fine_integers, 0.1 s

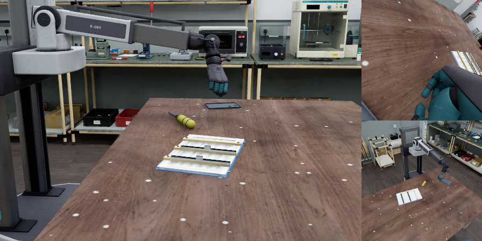R 764 -51 825, -14 8 -99, 41 -90 -13, 0, tips 18 34 104, 18 62 104, 6 36 87, -9 32 78, -18 32 70. Base. Camera 745 -1701 1165, -8 96 -26, 100 8 0
76440,-5084,82513,-29548,-6475,1734,0,1760,3414,10404,1839,6182,10408,645,3646,8665,-913,3178,7833,-1814,3203,7021,0,0,0

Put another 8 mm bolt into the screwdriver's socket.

77634,-579,82212,-29772,-5298,1787,0,1712,3364,10409,1817,6181,10409,640,3663,8689,-922,3173,7817,-1829,3253,7046,1,-1,0
